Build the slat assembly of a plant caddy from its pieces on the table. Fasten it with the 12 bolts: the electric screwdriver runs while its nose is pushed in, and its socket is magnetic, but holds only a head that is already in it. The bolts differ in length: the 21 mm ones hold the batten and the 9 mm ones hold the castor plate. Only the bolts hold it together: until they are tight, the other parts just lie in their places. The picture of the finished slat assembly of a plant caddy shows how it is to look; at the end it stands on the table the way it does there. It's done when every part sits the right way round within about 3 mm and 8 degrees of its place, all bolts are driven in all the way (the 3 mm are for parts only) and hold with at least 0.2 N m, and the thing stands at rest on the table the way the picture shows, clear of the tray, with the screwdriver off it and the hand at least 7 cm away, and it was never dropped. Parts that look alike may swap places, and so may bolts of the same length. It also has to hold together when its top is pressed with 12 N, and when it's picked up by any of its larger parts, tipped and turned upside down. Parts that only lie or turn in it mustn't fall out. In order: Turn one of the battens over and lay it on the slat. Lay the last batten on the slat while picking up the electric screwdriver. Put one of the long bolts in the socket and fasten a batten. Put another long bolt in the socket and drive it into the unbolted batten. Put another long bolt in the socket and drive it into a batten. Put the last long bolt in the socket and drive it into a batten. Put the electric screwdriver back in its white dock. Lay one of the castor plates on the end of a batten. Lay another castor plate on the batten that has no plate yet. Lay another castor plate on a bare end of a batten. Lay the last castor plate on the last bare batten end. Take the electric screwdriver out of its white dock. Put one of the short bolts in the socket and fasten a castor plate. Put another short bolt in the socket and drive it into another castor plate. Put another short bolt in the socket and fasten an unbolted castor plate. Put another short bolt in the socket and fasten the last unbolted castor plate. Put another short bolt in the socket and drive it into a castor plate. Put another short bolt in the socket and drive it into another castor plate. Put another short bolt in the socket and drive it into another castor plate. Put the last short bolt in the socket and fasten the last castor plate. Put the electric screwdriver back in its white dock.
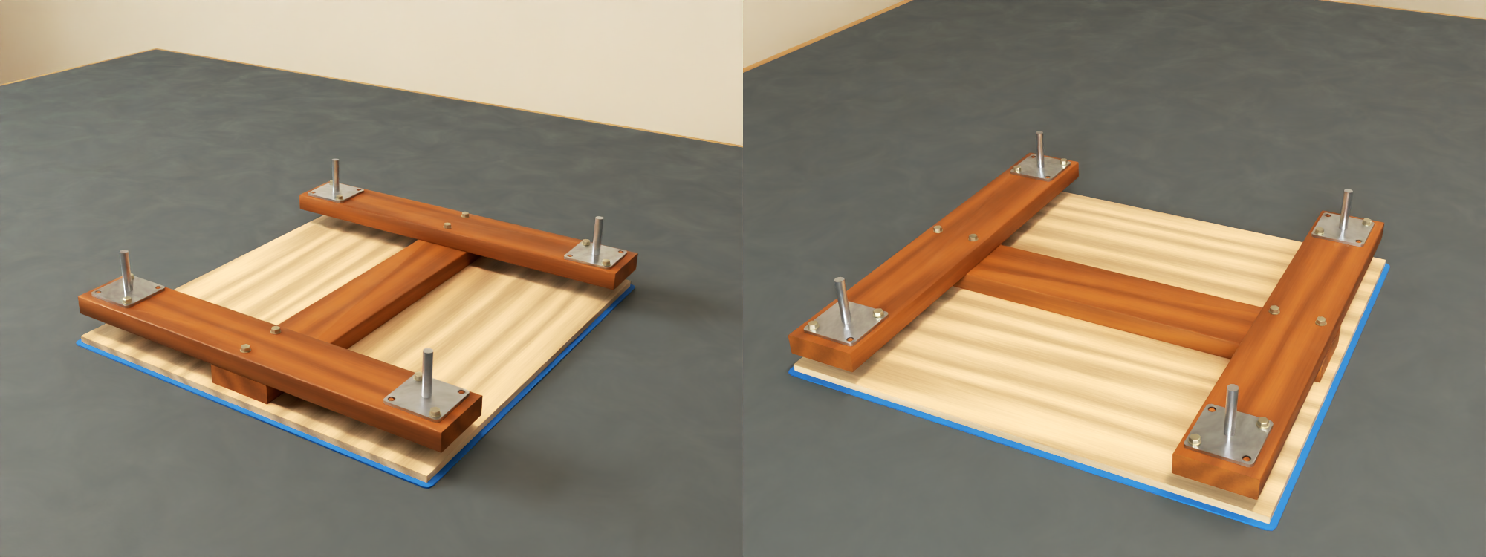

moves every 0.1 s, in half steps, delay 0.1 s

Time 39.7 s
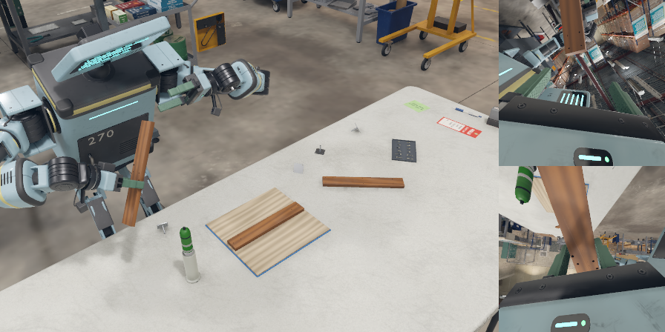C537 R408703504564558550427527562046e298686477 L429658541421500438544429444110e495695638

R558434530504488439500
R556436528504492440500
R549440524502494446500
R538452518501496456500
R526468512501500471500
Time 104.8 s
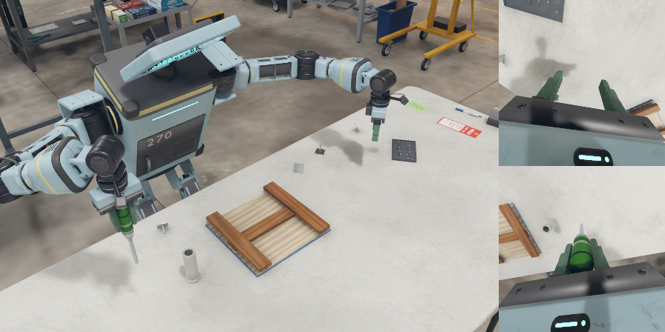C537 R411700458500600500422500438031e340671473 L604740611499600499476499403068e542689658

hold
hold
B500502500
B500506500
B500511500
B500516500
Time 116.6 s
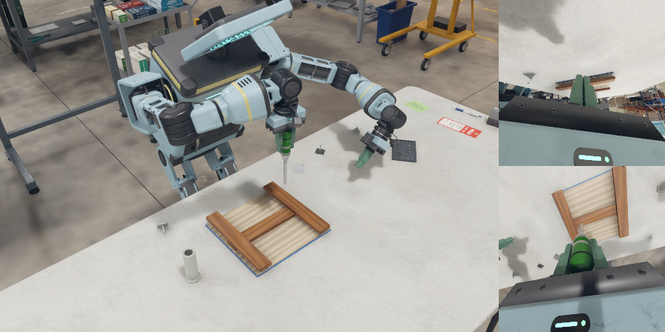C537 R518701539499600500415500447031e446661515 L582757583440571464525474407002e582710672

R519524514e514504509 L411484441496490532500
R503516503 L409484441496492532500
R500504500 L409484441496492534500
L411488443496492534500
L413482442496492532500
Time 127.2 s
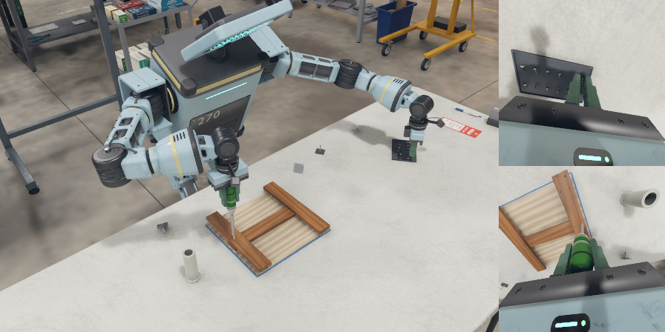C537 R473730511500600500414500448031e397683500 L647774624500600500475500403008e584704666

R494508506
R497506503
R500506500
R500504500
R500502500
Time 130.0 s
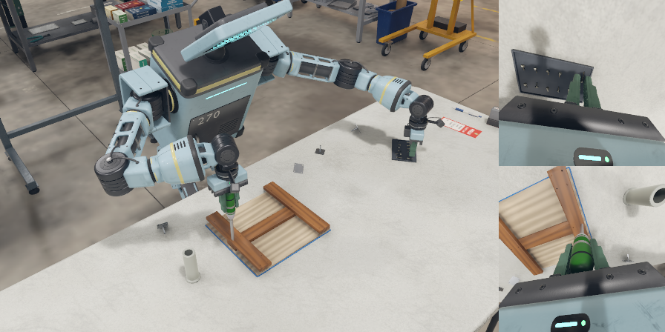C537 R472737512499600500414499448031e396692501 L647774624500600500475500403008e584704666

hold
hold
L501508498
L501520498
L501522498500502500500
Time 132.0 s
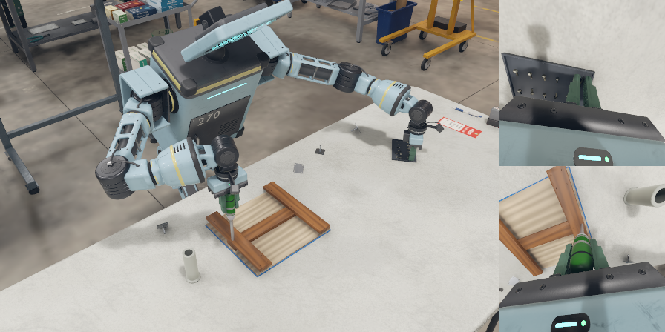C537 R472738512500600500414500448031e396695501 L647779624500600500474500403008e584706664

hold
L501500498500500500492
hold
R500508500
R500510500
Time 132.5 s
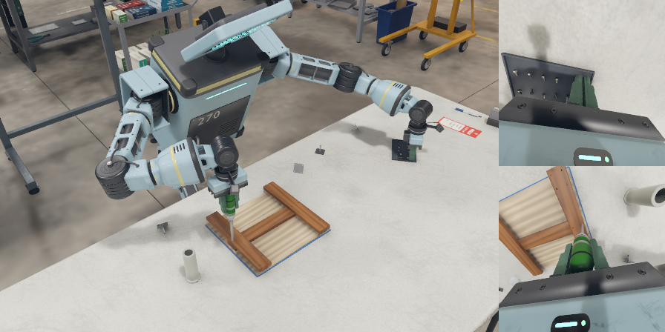C537 R472738512500600500414500448031e396695501 L647779624500600500474500403002e584706664

hold
hold
hold
hold
R500510500
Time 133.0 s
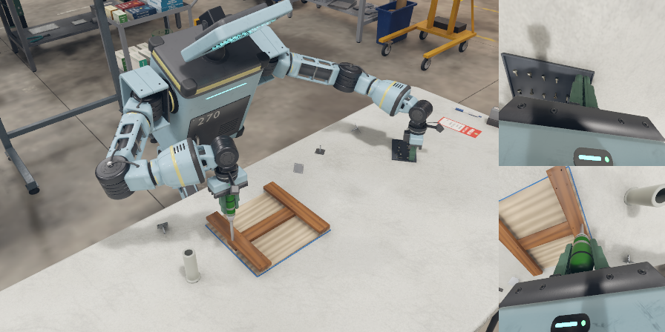C537 R472738512500600500414500448031e396695501 L647779624500600500474500403002e584706664

hold
hold
hold
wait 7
L500500500
R499492502 L500486500
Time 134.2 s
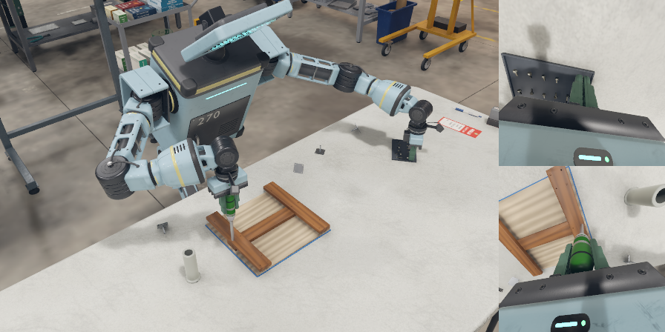C537 R472739512500600500414500448031e396695501 L647779624500600500474500403002e584706664

R499472502 L500464500
R501448502 L493444496499498502500
R505424504e514460494 L480434490498496506500
R524428516e533446494 L456448472493492515500
R549444530e554438496 L430472455489488522500
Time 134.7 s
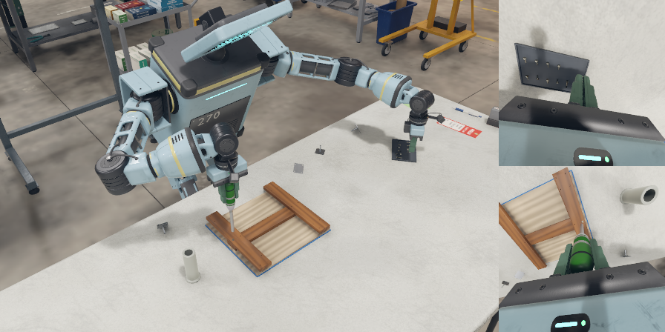C537 R473726513500600500414500448031e398690500 L644767622498600498476498403002e585702668

R568454538e573446500 L414488446487484527500
R574462544 L408492445487484529500
R579466549e586458512 L407492442487484529500
R579466549e585448518 L409490443489484530500
R580464547 L409492443488484532500
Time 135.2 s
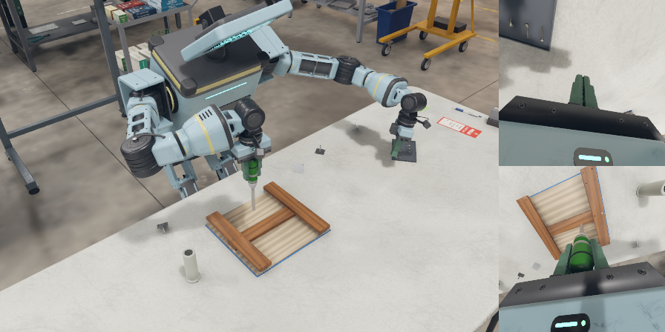C537 R492715525499600500414499448031e418677501 L621762606475595484493482402002e584703672

R576468546 L407494442490486532500e498516501
R580460546 L408486438491486531500
R579466543 L409488441491486531500
R578466545e576466544 L407488442490486532500
R574468546e566452550 L408488445492486533500
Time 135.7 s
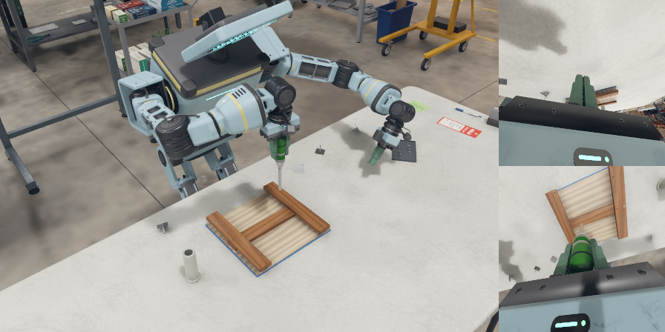C537 R513706538499600500414499448031e441668510 L596759590452583471513474404002e583707672

R553488533 L410488445494486534500
R529510515 L411484441494488534500
R510524503 L407492442496488534500
L411482443494488532500
L412482446494490532500
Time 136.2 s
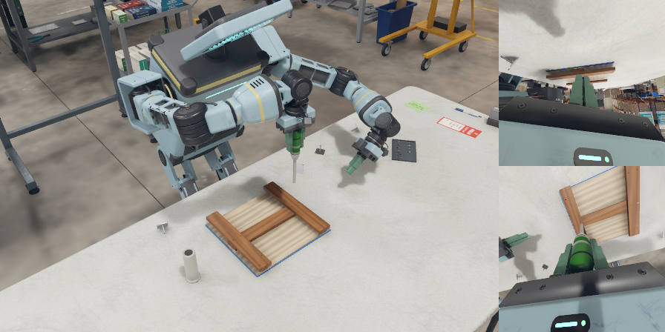C537 R523705544500600500414500448031e452663518 L571756574433562460532476408002e581713669

L412484446494492534500e491534476
Re498496499 L410486445496492534500
L412486446498492533500
L414482446498494533500
L414486446498494535500
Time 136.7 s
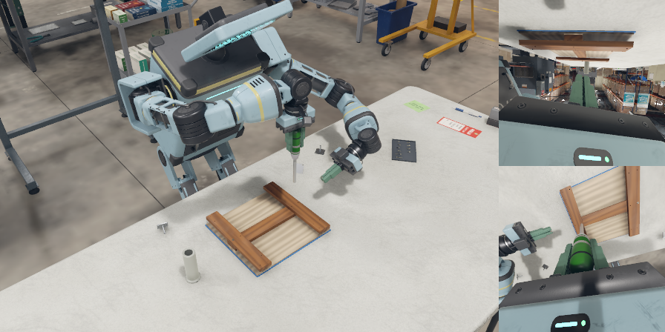C537 R523705544500600500414500448031e452663518 L547751559420538453545485412002e577723662

R500500500 L415484444498494535500
L418486448498496533500
L430488455498498529500
L447490467497498522500e475524471
L470494482498498512500
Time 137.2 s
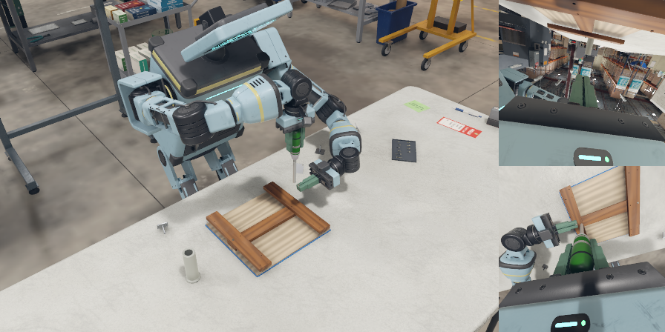C537 R523705544500600500414500448031e452663518 L526747545414511449551498414002e568735651

L489498495
L498500499
hold
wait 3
R500502500500496500500
R500508500500482500500
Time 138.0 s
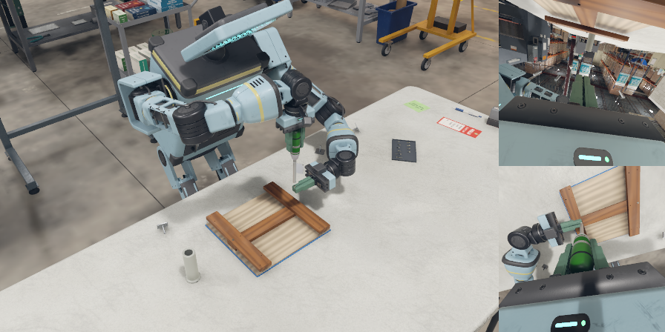C537 R523705544500600500414500448031e452663518 L523747543414508449551499414002e567736649

R500514500500470500500
R502514501500466500500
R502508501500466500500
R499502502500466500500
R498498501500466500500
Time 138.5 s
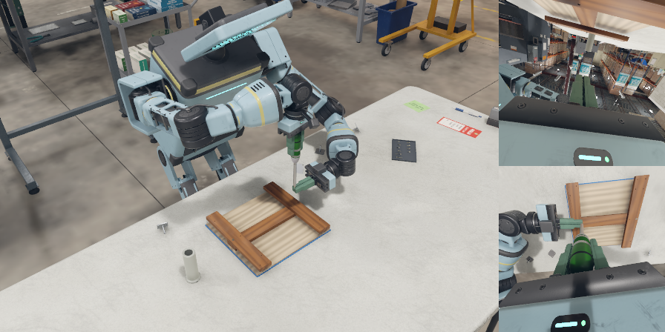C537 R524708544500600500433500426031e452666517 L523747543414508449551499414002e567736649

R500500500500466500500
R501500498500472500500
R500500500500484500500
hold
hold
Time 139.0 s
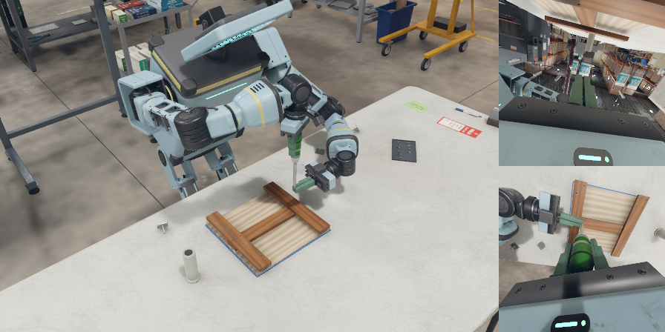C537 R524709544500600500452500412031e452667517 L523747543414508449551499414002e567736649

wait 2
R500500500
R500502500
R500502500
R500502500
hold
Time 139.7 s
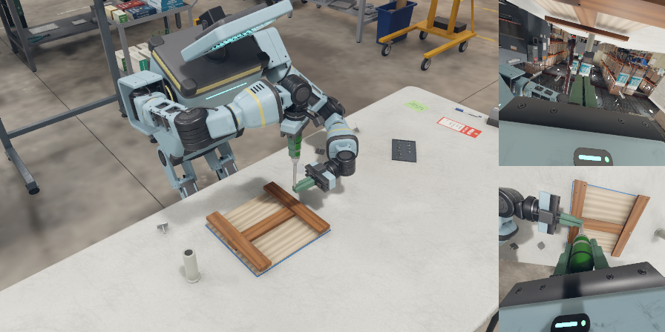C537 R524709544500600500452500412031e452667517 L523747543414508449551499414002e567736649

hold
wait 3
R500498500500522500500
R500500500500554500500
R500500500500574500500
R500502500500578500500
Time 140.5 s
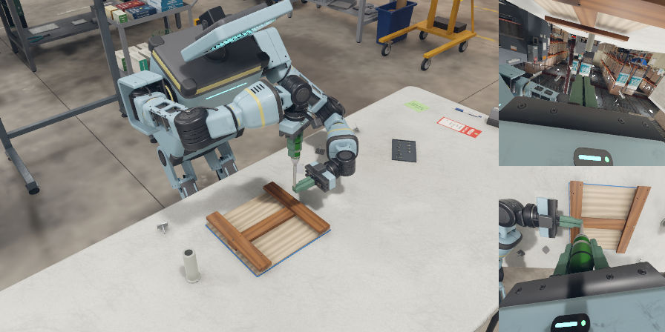C537 R524710544500600500436500423031e452667517 L523747543414508449551499414001e567736649

R500502500500578500500
R500500500500580500500
R500500500500580500500
R500500500500580500500 L500498500
R500500500500580500500
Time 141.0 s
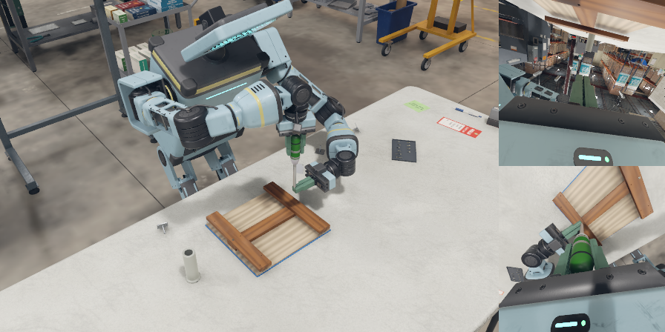C537 R523710544500600500401500488031e452666517 L523747543414509449551499414002e567736649

R499500502500564500500
R499502502500532500500
R500502500500500500500
R500502500500474500500
R500500500500468500500
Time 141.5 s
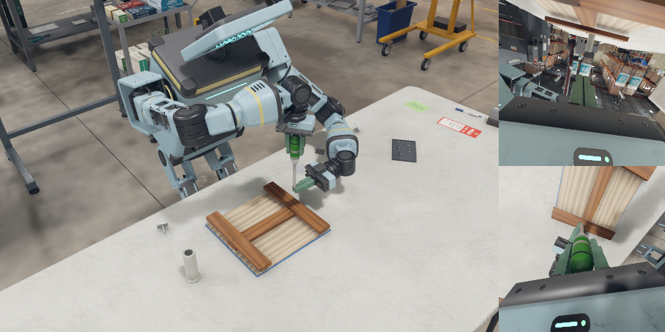C537 R523710544500600500405500530031e452665517 L523747543414509449551499414001e567736649

R500500500500482500500
hold
hold
hold
Re509542497
hold
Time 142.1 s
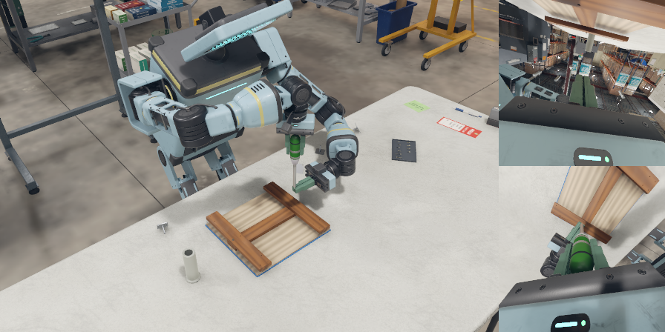C537 R523710544500600500401500516031e452665517 L523747543415509449551499414002e567736649

R500500500
hold
L498500499500500500514
L500502500502500501506
R500498500
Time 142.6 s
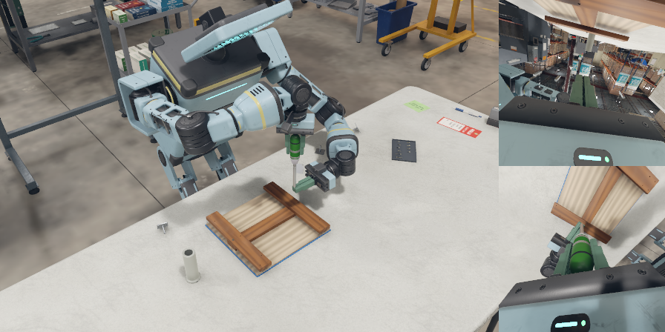C537 R523710544500600500401500516031e453670517 L523747543414509449551499414004e567736649

R500484500
R500472500e498470506
R499468502e496458507
R500472500
R500486500
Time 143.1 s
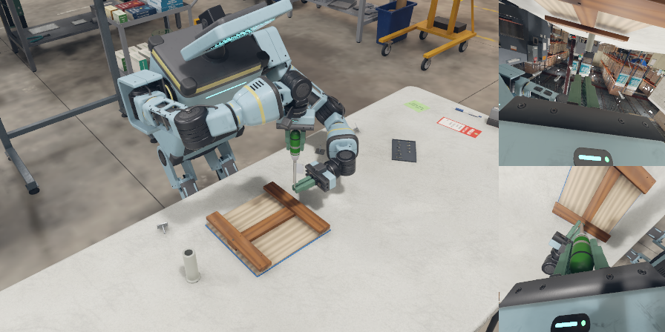C537 R523705544500600500401500516031e452665518 L523747543414509449551500414005e566735648

R500492500
L500498500
hold
hold
hold
R500498500500498500500 L504500501498500499504
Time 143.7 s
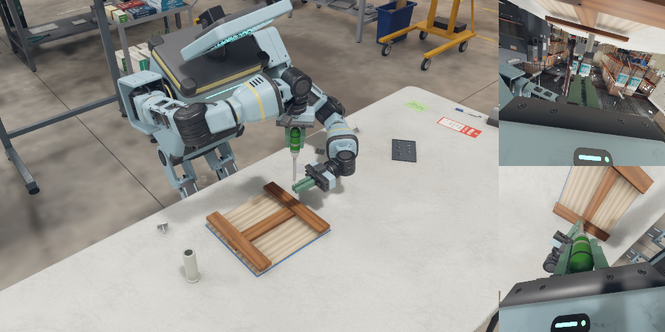C537 R523704544500600500401500516031e452664518 L523747543414509449551500414005e567736648

R503498505500490500500 L518498510
R505502510500478500500 L537496522
R512522522500458500500 L558500537500500494500
R516544530500440500500 L575506550501500484500
R519556535499432502500 L581512556502502473500
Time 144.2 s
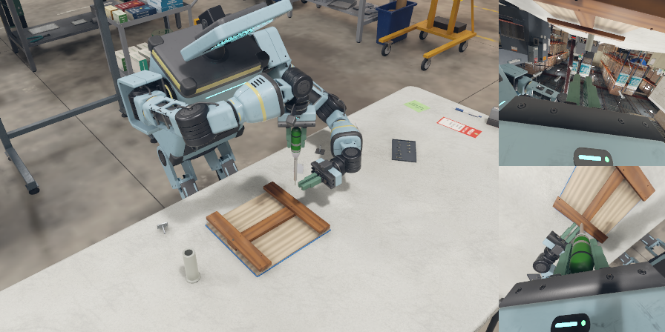C537 R525706546500600500400500498031e454665519 L531747548415510449551498414008e569734653

R517558534500432500500 L583514557502504465500
R511568524500450500500 L584518559502506461500
R507572512500472500500 L581520563502508461500
R503562505500488500500 L581520563504508461500e526454537
R501548502 L582518561504508461500
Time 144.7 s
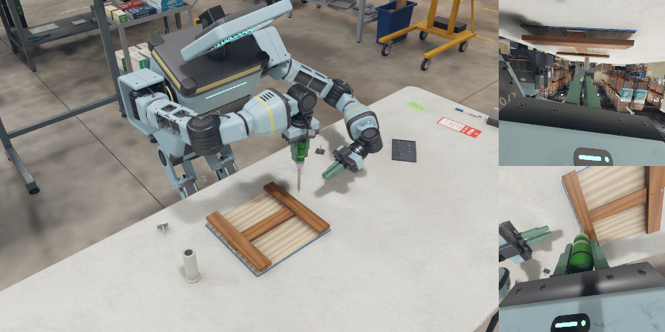C537 R528724554500600500414500449031e459676521 L553751565421538452545484412008e576723665

R500526500 L582518561505510462500
L584518561505512462500
L586518562505512462500
L587518562505512462500
L589516565507514463500
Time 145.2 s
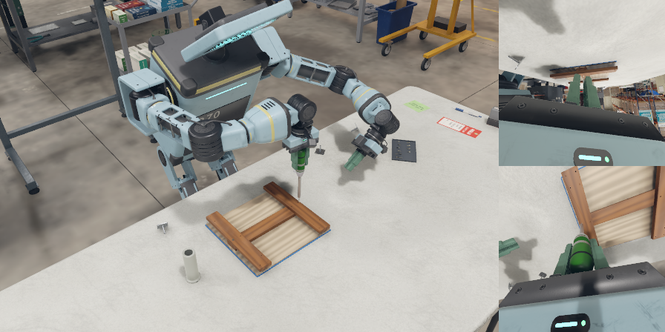C537 R529730554500600500414500448031e459680521 L576756582436566461529475408008e581712673

L587516564509514465500
L586516562509516465500e505472516
Re500492500 L586518562509516465500
L586516562509516465500
L587514564511516464500
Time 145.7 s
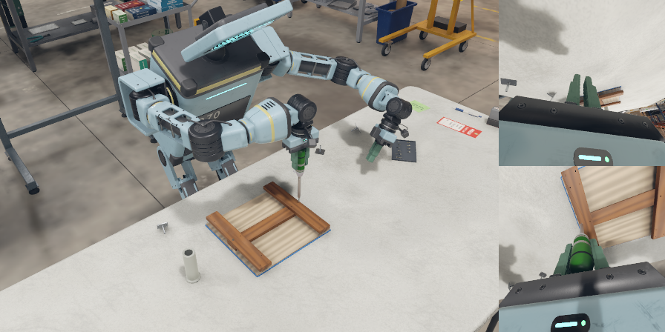C537 R529730554500600500414500448031e459679521 L600761599457587475507475403008e582705678

L587512564513518464500
L587512562514518467500
L589512563514518469500
L588512561514518469500
L575522555513516471500
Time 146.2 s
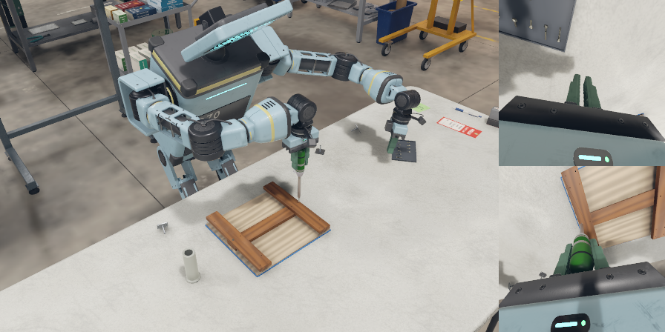C537 R529730554500600500414500448031e459679521 L622764616481598489487487402008e582702681

L558534543511512478500e501498496
L534544525508506488500
L513544506
L500532500
hold
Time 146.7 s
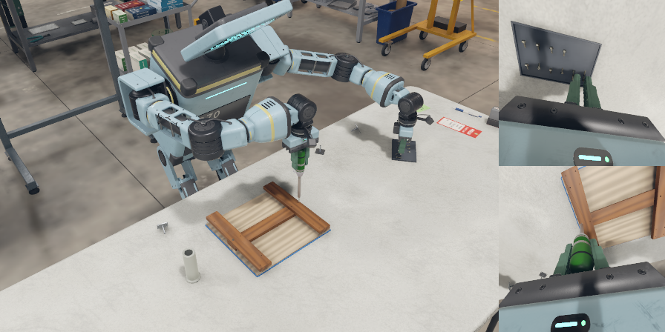C537 R529730554500600500414500448031e459679521 L637772627499600500474500403008e582703679

hold
hold
hold
hold
R499502504
R495506509
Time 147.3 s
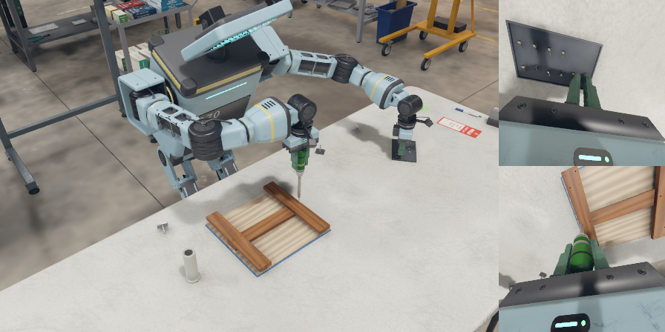C537 R529730554500600500414500448031e459679521 L637775627500600500475500403008e582704679

R495510509
R499508504
R500506500
R500504500
hold
